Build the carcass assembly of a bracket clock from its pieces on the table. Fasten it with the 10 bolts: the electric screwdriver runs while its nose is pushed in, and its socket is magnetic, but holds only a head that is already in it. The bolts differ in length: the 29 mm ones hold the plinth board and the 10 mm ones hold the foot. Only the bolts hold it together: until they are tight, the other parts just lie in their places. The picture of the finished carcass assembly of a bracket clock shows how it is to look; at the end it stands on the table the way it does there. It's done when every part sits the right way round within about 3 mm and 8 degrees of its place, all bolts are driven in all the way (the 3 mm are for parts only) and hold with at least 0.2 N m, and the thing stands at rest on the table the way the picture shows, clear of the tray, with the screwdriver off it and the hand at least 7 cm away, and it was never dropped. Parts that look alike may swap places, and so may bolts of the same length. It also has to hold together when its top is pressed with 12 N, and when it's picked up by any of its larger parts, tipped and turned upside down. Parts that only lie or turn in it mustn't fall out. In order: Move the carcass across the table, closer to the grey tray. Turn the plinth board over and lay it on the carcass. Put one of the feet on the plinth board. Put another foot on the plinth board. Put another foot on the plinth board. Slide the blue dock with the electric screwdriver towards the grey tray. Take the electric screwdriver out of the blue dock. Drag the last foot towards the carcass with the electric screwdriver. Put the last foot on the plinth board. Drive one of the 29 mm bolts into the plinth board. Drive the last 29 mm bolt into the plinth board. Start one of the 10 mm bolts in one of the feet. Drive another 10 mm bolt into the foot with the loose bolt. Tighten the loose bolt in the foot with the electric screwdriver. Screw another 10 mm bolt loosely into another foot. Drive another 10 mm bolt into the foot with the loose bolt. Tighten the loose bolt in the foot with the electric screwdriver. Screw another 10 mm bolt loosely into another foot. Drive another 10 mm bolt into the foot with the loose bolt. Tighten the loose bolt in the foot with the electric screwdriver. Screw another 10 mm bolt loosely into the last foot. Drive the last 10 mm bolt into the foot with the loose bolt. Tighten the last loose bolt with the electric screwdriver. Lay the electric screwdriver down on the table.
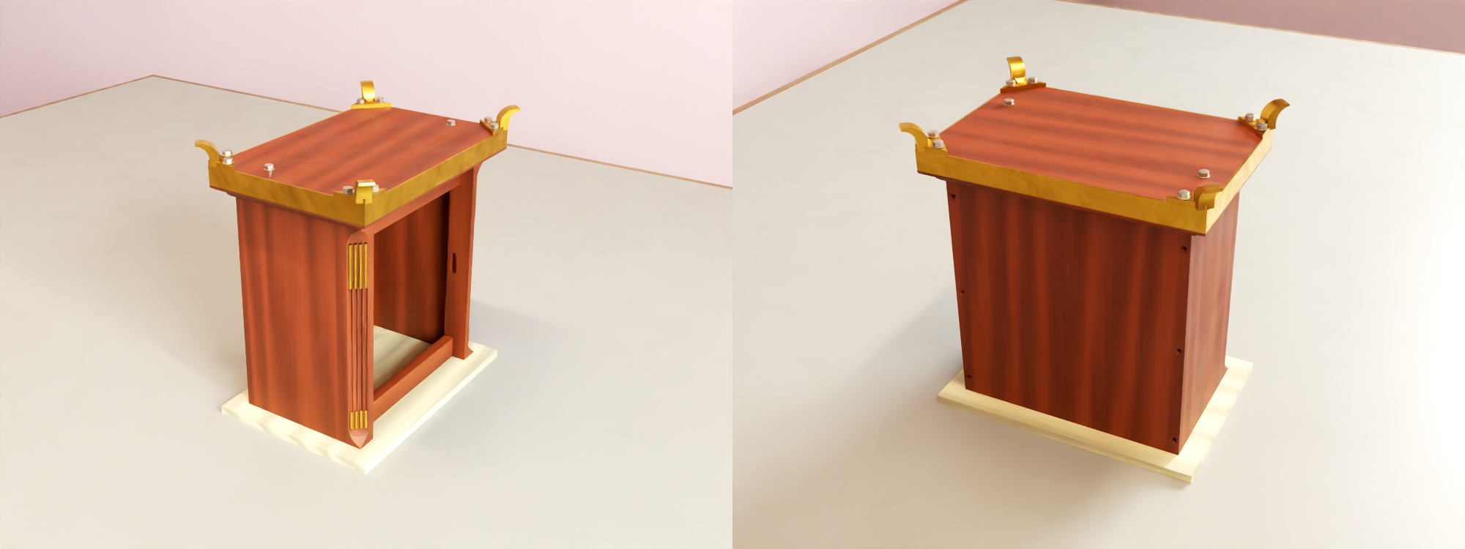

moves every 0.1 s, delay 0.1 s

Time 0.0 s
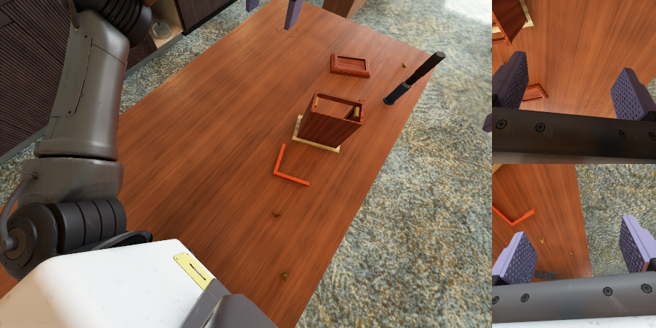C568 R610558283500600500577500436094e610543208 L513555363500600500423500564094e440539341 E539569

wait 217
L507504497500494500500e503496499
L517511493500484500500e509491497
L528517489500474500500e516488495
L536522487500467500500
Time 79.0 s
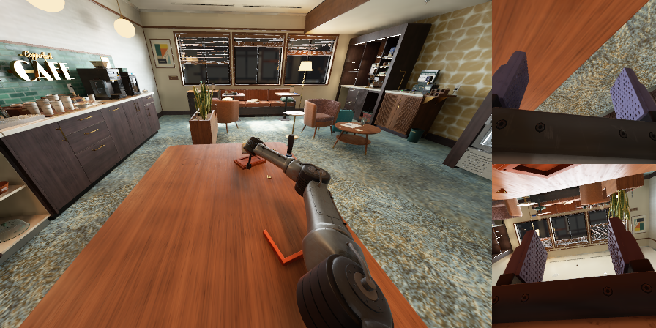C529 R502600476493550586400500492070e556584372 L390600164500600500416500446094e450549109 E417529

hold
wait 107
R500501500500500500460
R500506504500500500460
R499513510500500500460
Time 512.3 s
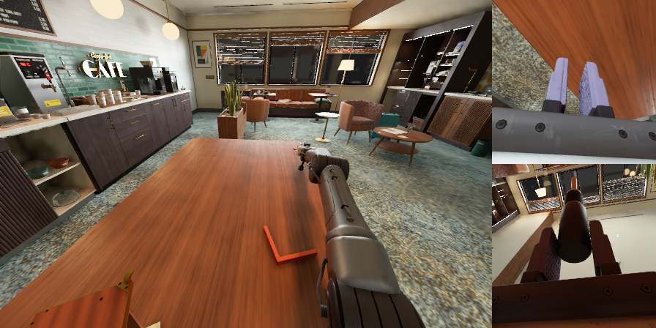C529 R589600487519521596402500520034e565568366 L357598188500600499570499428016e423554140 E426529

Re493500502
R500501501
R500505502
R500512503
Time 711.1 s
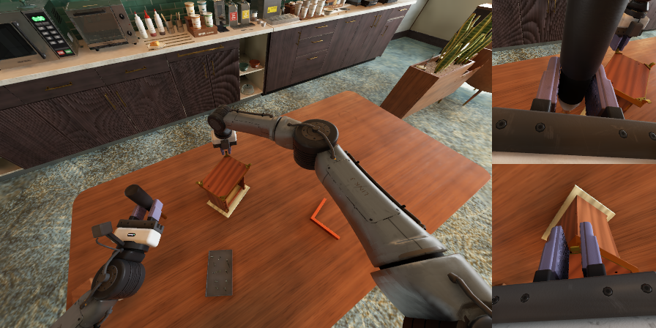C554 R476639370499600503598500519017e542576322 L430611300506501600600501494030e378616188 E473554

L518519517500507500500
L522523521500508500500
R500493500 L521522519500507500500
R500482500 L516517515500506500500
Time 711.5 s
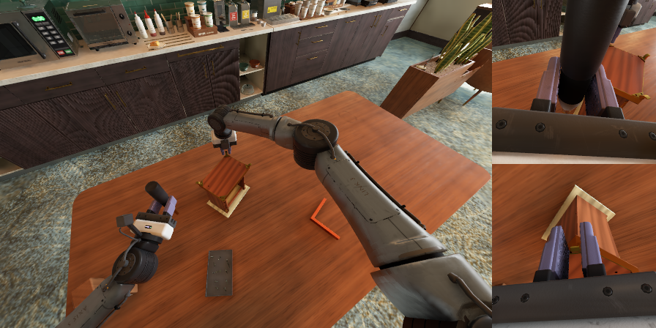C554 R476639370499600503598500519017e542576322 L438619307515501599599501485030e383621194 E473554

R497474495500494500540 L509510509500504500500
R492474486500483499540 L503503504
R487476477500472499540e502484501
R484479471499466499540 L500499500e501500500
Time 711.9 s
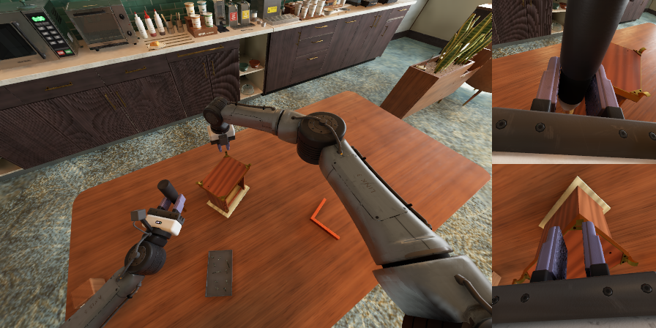C554 R474629366499600503594500535025e543572323 L442623310520501598598501480030e386624197 E473554

R483479469499463499540e499486500
R483480469499461499500
R483476470500461499500
R483481469500462499500
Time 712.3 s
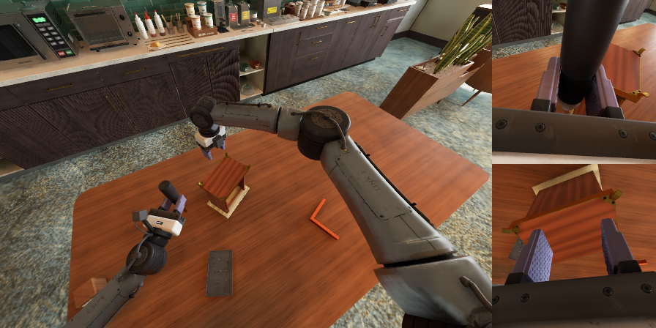C554 R467622353499600502561499579061e543567323 L442625310520501598598501480030e387625197 E473554

R483480468500462499500e492487497
R482480468499461499500
R482479469499462499500
R483478469499462500500
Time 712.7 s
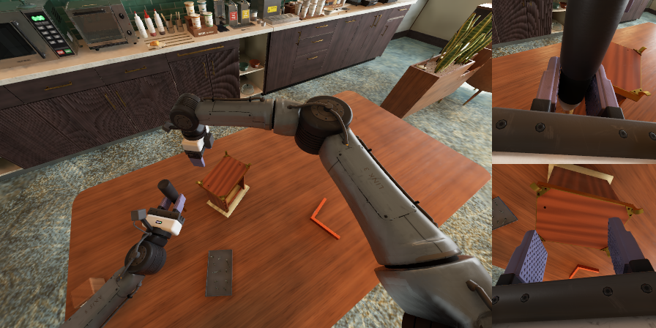C554 R460611340500600501509499600070e540561322 L442623310520501598598501480030e386624198 E473554

R483480469499462500500e487488495
R483479469500462499500 L500500500
R482479469500461499500
R482480469499461500500
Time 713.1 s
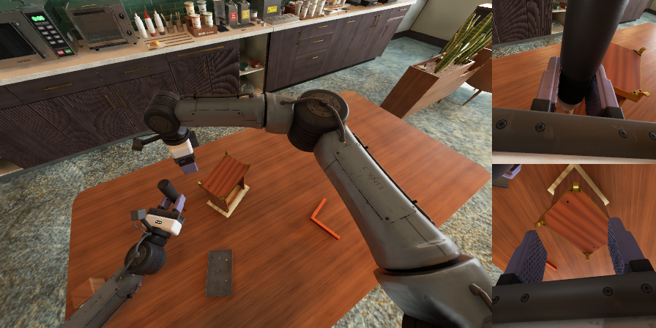C554 R453602327500600501454499589070e535556320 L442623310520501598598501480030e386624198 E473554

R483480470499462500500
R483479470500462500500e482488491
R483481470500463500500
R484483471500465500500
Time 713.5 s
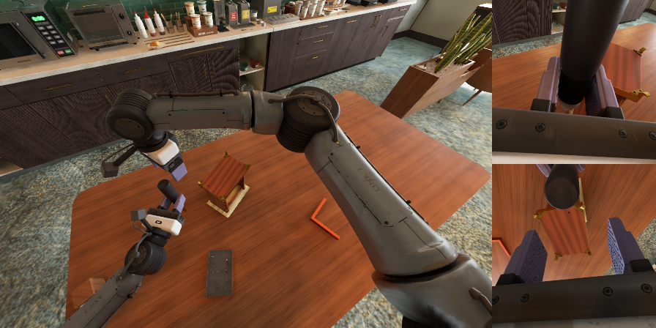C554 R445594314500600501414500550070e527553317 L442623310520501598598501480030e386624198 E473554

R488494478500473500500
R494508488500486500500
R498514496499495500500
R500508500
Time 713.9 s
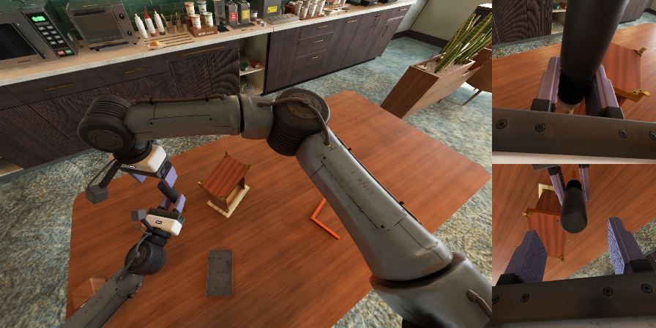C554 R441593307500600500402500520070e522552314 L442623310520501598598501480030e386624198 E473554

hold
hold
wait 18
R500500500500500500490
R501507503
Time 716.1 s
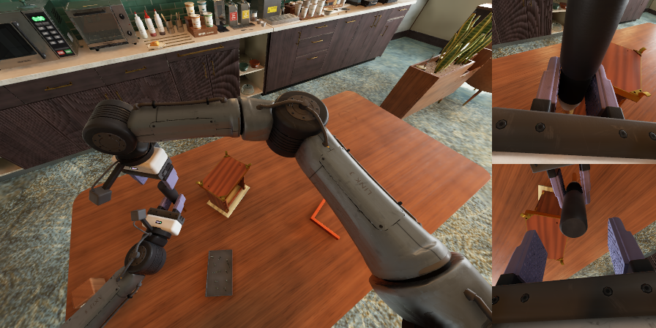C554 R441594307500600500402500520070e522553314 L442623310520501598598501480030e386624198 E473554

R502515506500500500476
R503522506e503508503
R501524503
R500526501
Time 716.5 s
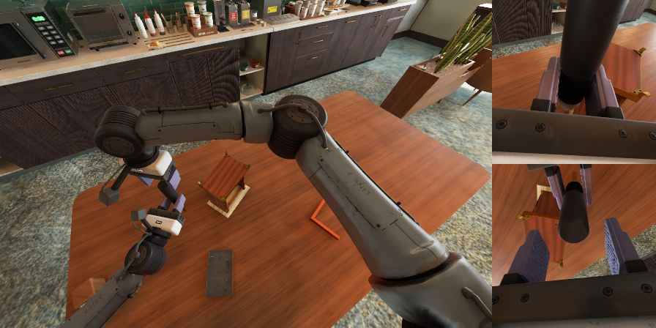C554 R442600308500600500402500520059e523556315 L442623310520501598598501480030e386624198 E473554

R500526500
R500522500
R500517500
R500512500
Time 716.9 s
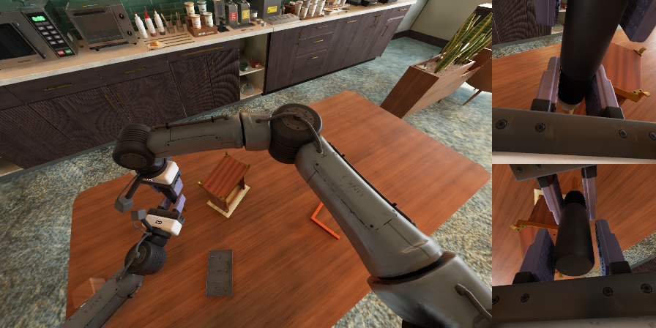C554 R442610309500600500402500520046e523562316 L442623310520501598598501480030e386624198 E473554

R500509501
R500505501
hold
hold
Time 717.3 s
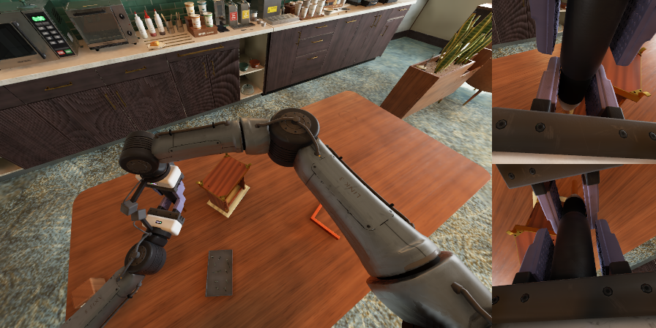C554 R442614309500600500402500520046e523564316 L442623310520501598598501480030e386624198 E473554

R500500500500500500460
R500500500500500500460
R500500500500500500460
hold
R500500500500500500463
R500500500
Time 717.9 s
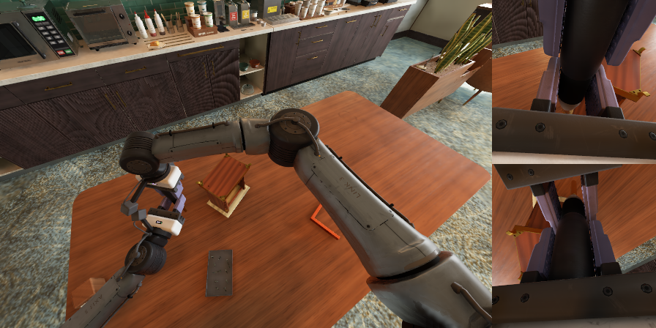C554 R442614309500600500402500520034e523564316 L442623310520501598598500480030e386624198 E473554

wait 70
L499500500500500500520
hold
hold
R501499500500500499500
hold
hold
L499500501
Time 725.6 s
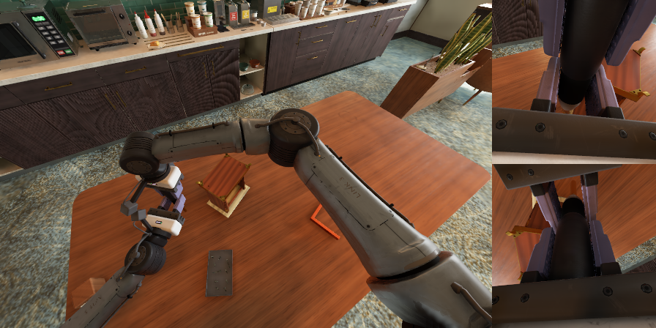C554 R442614309500600500402500520034e523564316 L442623310520501598598501480030e386624197 E473554

hold
hold
hold
L499500495
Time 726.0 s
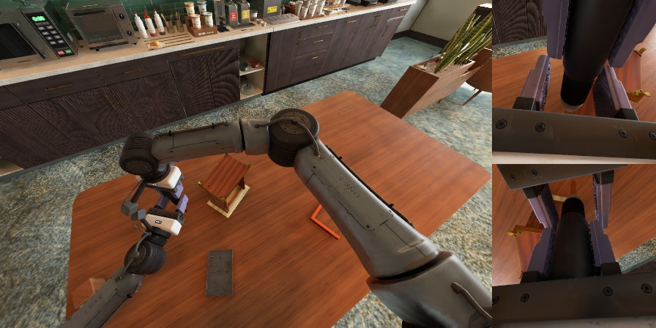C554 R442615309501600500402501520034e523564316 L441623310520501598598501480050e386624198 E473554

L497500483
R499499500 L495501471
L494503465499500501500
L500508466495502506540
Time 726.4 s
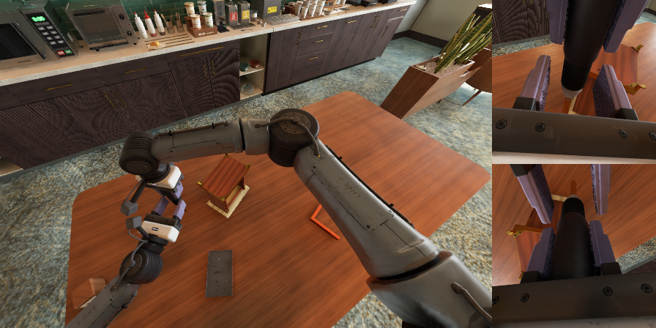C554 R442615309500600500402500520034e523564316 L440623304520501598598501480050e384624191 E473554

L513519472488506515540
L524529477481510522540
L528535479477513526540
R503495503500503500500 L528538478475516527540
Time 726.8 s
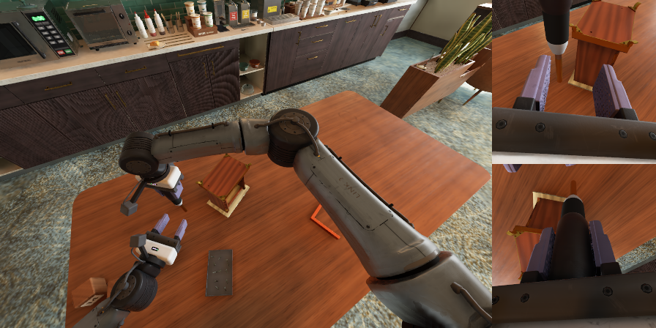C554 R442615309501600500402501520034e523564316 L445631291525521595595515472050e377613188 E473554

R511487507500510500500 L529539477475519526535
R519477513500517500500 L530538477476521525500
R526469518500523500500e526480509 L531538477476524523500
R529466521500526500500 L530537477475525521500
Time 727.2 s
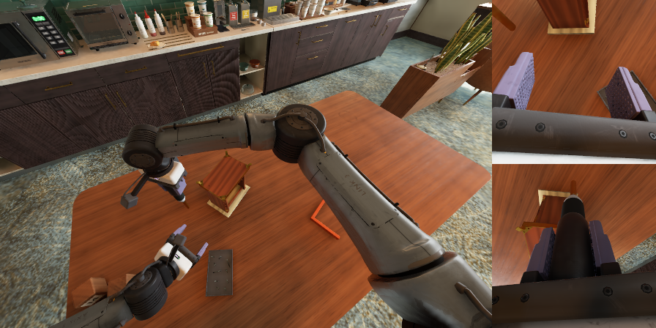C554 R446610311501600500406500533034e527561318 L457646281531561573574533441086e375599206 E473554

R531466522500528500500 L529536476475527519500
R531469521500529500500 L529534477477527516500
R530472520500528500500 L526531478479526513500
R529475519500527500500e529484504 L525527479480525510500e544469560
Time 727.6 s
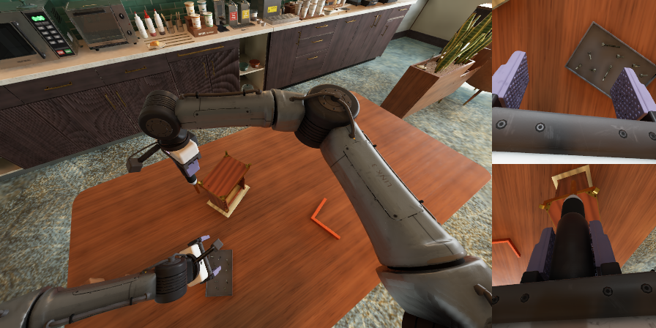C554 R459596320500600500426500567034e540553321 L469661271531588535537523410094e383587231 E473554

R531476521500529500500 L520522483483521507500e554457561
R534476524500532500500 L514517488487516506500e560451556
R537477526500533501500 L506509494493508504500e544465535
R538480525500534501500e535492500 L501503498497503501500
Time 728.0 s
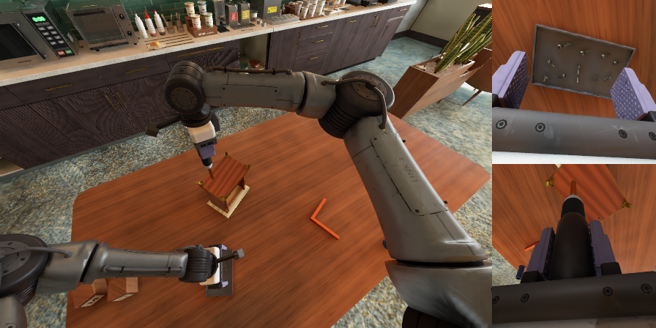C554 R472587329500600500462500592034e553548323 L477673264526596504506502400094e404574255 E473554

R537485524499535500500
R535486522499533500500
R529488520500527501500
R521495515500519500500 L501500502
